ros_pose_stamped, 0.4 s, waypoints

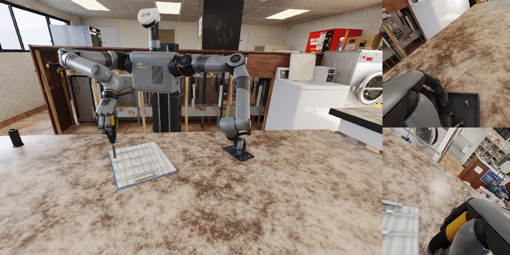R 557 18 935, 4 2 -100, 98 18 4, 27, tips 16 27 123, 26 70 124, 6 70 124, -14 42 56. L 293 588 762, 9 24 -97, 98 -20 5, 5, tips 17 -31 107, 25 -61 109, 6 -44 75, -13 -40 66. Base. Camera 1150 526 1245, -90 -23 -38, -26 97 2
right_pose: {position: {x: 0.5571, y: 0.0179, z: 0.9351}, orientation: {x: 0.639, y: 0.769, z: 0.021, w: 0.006}}
right_gripper: {position: 0.0268}
right_thumb: {thumb_x: 0.0162, thumb_y: 0.0268, thumb_z: 0.1230}
right_index: {index_x: 0.0256, index_y: 0.0701, index_z: 0.1245}
right_middle: {middle_x: 0.0056, middle_y: 0.0699, middle_z: 0.1238}
right_ring: {ring_x: -0.0135, ring_y: 0.0424, ring_z: 0.0564}
left_pose: {position: {x: 0.2926, y: 0.5880, z: 0.7615}, orientation: {x: -0.767, y: -0.628, z: -0.114, w: 0.064}}
left_gripper: {position: 0.0046}
left_thumb: {thumb_x: 0.0171, thumb_y: -0.0312, thumb_z: 0.1073}
left_index: {index_x: 0.0252, index_y: -0.0610, index_z: 0.1091}
left_middle: {middle_x: 0.0056, middle_y: -0.0436, middle_z: 0.0752}
left_ring: {ring_x: -0.0131, ring_y: -0.0401, ring_z: 0.0663}
base: {forward: 0.0000, left: 0.0000, turn_left: 0.000}

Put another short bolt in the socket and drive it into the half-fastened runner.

right_pose: {position: {x: 0.5569, y: 0.0182, z: 0.9363}, orientation: {x: 0.639, y: 0.769, z: 0.021, w: 0.006}}
right_gripper: {position: 0.0113}
right_thumb: {thumb_x: 0.0212, thumb_y: 0.0598, thumb_z: 0.1100}
right_index: {index_x: 0.0256, index_y: 0.0530, index_z: 0.1201}
right_middle: {middle_x: 0.0046, middle_y: 0.0536, middle_z: 0.1168}
right_ring: {ring_x: -0.0134, ring_y: 0.0425, ring_z: 0.0563}
left_pose: {position: {x: 0.2946, y: 0.5879, z: 0.7616}, orientation: {x: -0.767, y: -0.628, z: -0.114, w: 0.064}}
left_gripper: {position: 0.0044}
left_thumb: {thumb_x: 0.0171, thumb_y: -0.0314, thumb_z: 0.1083}
left_index: {index_x: 0.0250, index_y: -0.0610, index_z: 0.1091}
left_middle: {middle_x: 0.0056, middle_y: -0.0436, middle_z: 0.0753}
left_ring: {ring_x: -0.0133, ring_y: -0.0401, ring_z: 0.0658}
